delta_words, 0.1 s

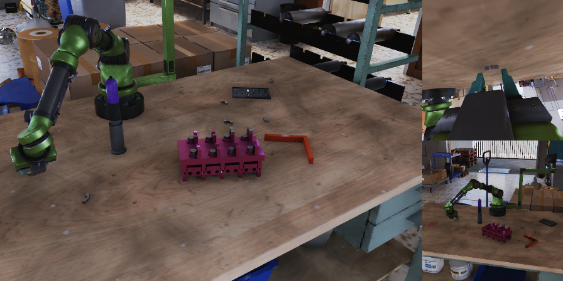R -457 601 907, -39 71 59, -83 1 -56, 40. Camera 631, 1 49 87, 100 -2 0

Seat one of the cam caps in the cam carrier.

R left 1 down 5 near 1 tipaway 0
